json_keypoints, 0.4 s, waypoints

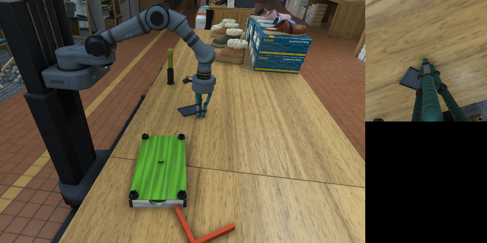R 664 1 13, -1 0 -100, 37 -93 0, 16. Base. Camera 708 -931 610, -12 81 -57, 99 15 2
{"arm": {"points": [665.1, 1.1, 132.7, 657.6, 17.7, 12.7, 671.0, -15.7, 12.7]}, "base": [0.0, 0.0, 0.000]}

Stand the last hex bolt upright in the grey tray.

{"arm": {"points": [664.3, 1.5, 132.5, 658.5, 13.9, 12.5, 668.6, -11.2, 12.5]}, "base": [0.1, -0.5, 0.000]}
